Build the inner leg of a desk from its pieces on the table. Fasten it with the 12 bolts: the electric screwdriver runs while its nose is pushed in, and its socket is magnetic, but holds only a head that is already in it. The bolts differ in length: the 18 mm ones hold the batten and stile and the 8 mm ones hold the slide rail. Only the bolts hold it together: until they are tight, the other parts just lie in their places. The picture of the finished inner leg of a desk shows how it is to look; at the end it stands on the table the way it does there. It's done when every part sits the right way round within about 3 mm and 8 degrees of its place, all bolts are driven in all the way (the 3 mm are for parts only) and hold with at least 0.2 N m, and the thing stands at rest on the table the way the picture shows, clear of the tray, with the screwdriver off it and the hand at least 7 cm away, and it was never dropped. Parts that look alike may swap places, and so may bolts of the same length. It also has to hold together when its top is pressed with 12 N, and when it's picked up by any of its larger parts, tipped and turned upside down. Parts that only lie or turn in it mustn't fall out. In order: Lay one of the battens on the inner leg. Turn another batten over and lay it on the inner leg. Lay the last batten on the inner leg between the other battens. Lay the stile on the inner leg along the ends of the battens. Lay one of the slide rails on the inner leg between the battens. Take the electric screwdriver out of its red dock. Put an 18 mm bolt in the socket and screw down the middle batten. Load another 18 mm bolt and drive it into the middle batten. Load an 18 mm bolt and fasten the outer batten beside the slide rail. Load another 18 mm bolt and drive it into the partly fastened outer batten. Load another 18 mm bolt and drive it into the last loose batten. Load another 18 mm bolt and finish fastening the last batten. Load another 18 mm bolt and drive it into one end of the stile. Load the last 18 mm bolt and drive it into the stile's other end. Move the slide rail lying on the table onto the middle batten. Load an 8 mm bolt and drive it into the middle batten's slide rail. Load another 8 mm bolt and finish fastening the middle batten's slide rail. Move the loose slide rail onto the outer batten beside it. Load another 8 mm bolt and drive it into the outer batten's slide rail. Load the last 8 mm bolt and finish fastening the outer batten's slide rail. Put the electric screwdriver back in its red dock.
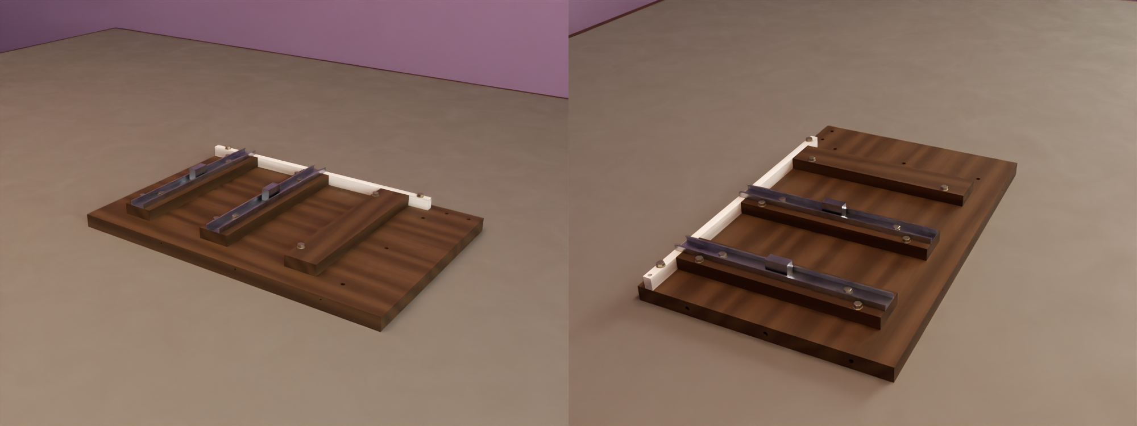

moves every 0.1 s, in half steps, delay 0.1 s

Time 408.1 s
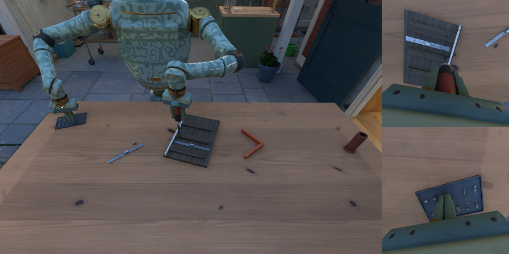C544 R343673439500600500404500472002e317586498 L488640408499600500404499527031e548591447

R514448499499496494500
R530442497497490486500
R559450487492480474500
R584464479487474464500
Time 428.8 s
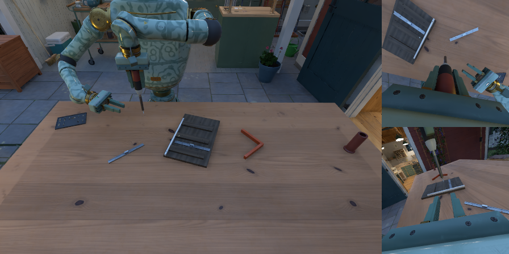C544 R417640423594522473470509405027e328612498 L453606414499600500400499496031e523559436

R402530515539510536500 L589534482501512498500
R401530512542514538500 L589532482501512498500
R404530511541516537500 L588530483500512500500
R402530510538518537497 L590530483500512500500
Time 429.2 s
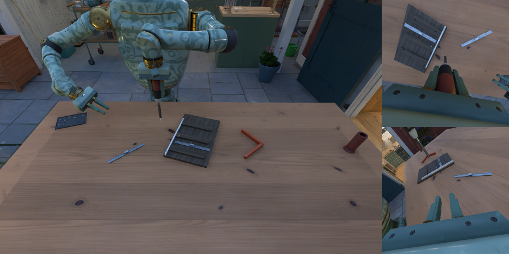C544 R396646426581554476457527414021e319593500 L472613410499600500400499505031e539567439

R398532513537520539500 L593532482501512498500e565542528
R396532513537522539500 L591532481500514500500
R398532513534524540500 L589532482500512500500
R398528513531526540496 L589530482498512499500
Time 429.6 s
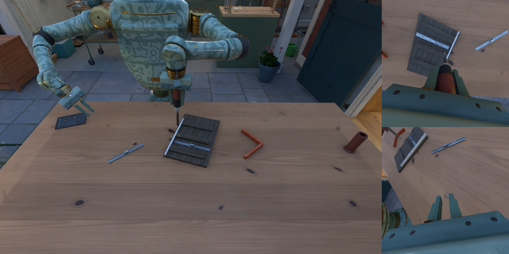C544 R374653429559579483435533432018e316584501 L492621406498600500401498515031e552576446

R396528516529528541500 L590530480498512499500
R393528517528530543500 L590530480500512500500
R396526513525530543500 L584528479501512498500
R398524510521530541497 L570524482499510497500
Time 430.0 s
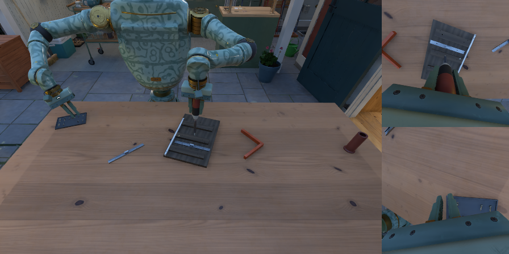C544 R351659433529595491414522455014e315581502 L511628401499600500403499524031e561582453

R401522512519530542507 L551516489498506499500
R414518513515526537500 L531508496500504500500
R441512508509518527500
R466510505504510517500 L502498501
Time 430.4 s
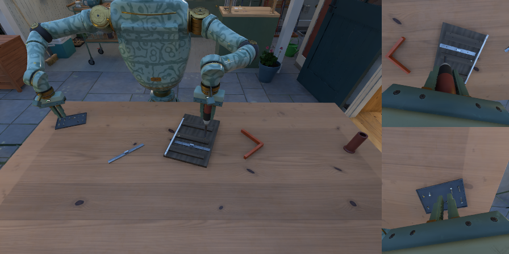C544 R334662435504600499404503474011e315581501 L519631399499600500404499527031e564583456

R486506503502504508500
hold
hold
hold
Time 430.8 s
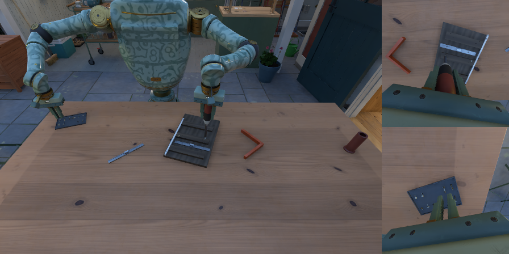C544 R332663435500600500403500475011e315582500 L519631399499600500404499527031e564583456

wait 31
L500500500
L501504498
L499510497
L498512496
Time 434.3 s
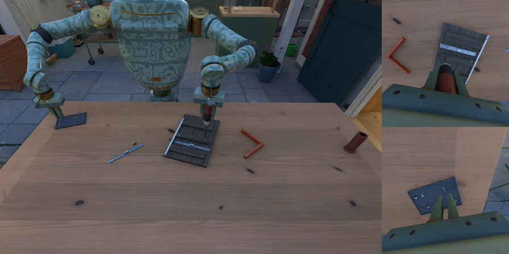C544 R332663435500600500403500475011e315582500 L519632399499600500404499527031e563584456

L498510499
L500506500
hold
L499502502
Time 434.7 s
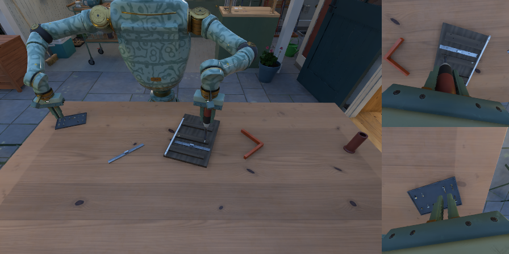C544 R332663435500600500403500475011e315582500 L519634398499600500404499527031e563585456

L501502503
L501502503
L501502503
L499502502
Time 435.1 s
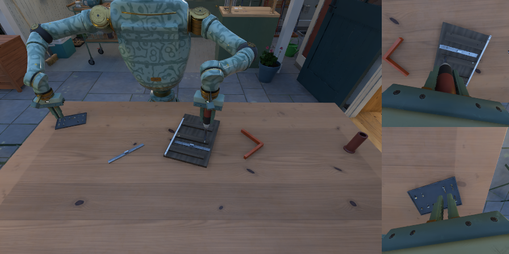C544 R332663435500600500403500475011e315582500 L519635398499600500404499527031e563586456

L500502500
hold
hold
L501496503
hold
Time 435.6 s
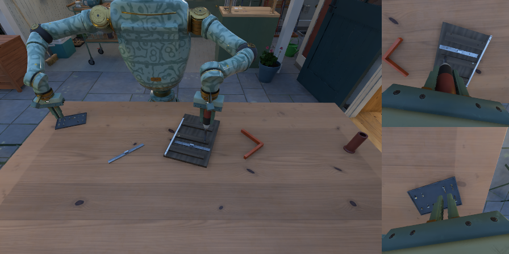C544 R332663435500600500403500475011e315582500 L519636398499600500404499527031e563586456

hold
hold
L500500500
L499504502
